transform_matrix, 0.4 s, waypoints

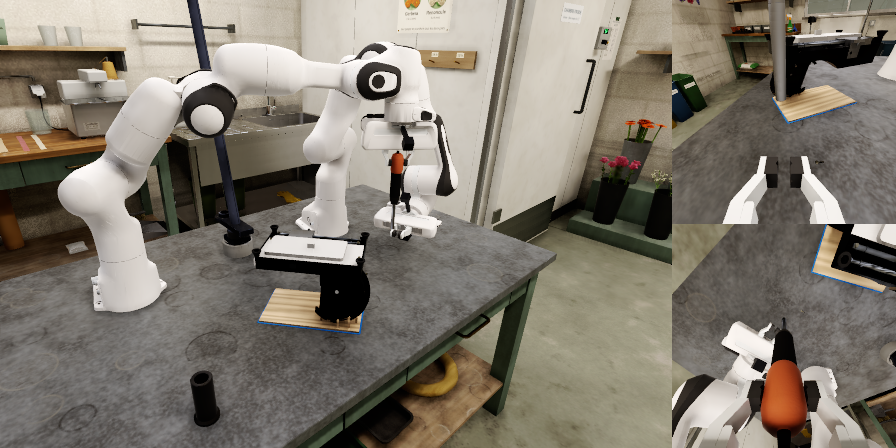R 441 274 367, 3 -1 -100, -58 -81 -1, 34. L 422 325 128, 32 -93 -16, -95 -32 -3, 10. Camera 1133 -550 649, -69 60 -41, 65 76 2
right matrix: 0.812 -0.583 0.027 0.441 -0.583 -0.813 -0.013 0.274 0.029 -0.005 -1.000 0.367; gripper: 0.034
left matrix: 0.023 -0.947 0.322 0.422 -0.163 -0.321 -0.933 0.325 0.986 -0.031 -0.162 0.128; gripper: 0.010

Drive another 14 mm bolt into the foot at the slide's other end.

right matrix: 0.863 -0.504 0.030 0.457 -0.504 -0.863 -0.010 0.203 0.031 -0.006 -1.000 0.411; gripper: 0.000
left matrix: -0.257 -0.964 0.067 0.416 -0.336 0.025 -0.941 0.313 0.906 -0.265 -0.331 0.119
